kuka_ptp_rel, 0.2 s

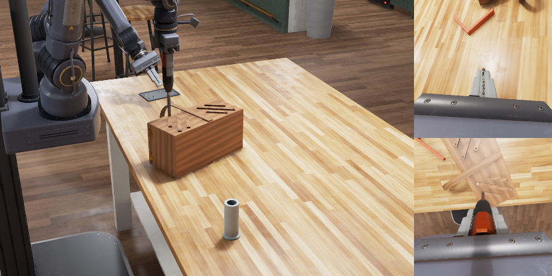R joints -18 10 -9 114 -21 62 19, 374 -209 1077, 0 -1 -100, 0 -100 1, 32. L joints 42 46 13 110 49 27 9, 457 232 868, 36 -62 -70, -92 -13 -36, 2. Torso joints 580. Base. Camera -82 -1859 1673, 30 85 -44, 94 -34 -1

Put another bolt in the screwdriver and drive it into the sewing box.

R: PTP_REL {A1 0.11, A2 0.22, A3 -0.05, A4 0.01, A5 -0.02, A6 -0.26, A7 -0.07}
R: GRIP(0.7)
L: PTP_REL {A1 7.79, A2 4.47, A3 9.37, A4 4.21, A5 10.69, A6 1.25, A7 -4.38}
L: GRIP(0.0)
